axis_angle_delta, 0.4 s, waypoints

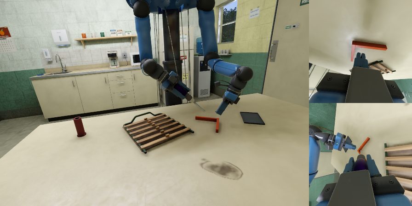R 499 -2 196, 14 75 -64, 50 -61 -61, 38. L 482 188 71, -8 -43 -90, 92 -37 10, 2. Base. Camera 1224 -130 412, -94 -4 -33, -2 100 -8

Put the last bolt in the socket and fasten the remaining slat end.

right position: 0.0 0.0 0.1; rotation: 1.00 -0.10 0.00 0.1; gripper: 2.9
left position: 0.7 -3.4 -0.5; rotation: -0.23 0.26 0.94 16.6; gripper: 0.0
base: 0.0 0.0 0.0
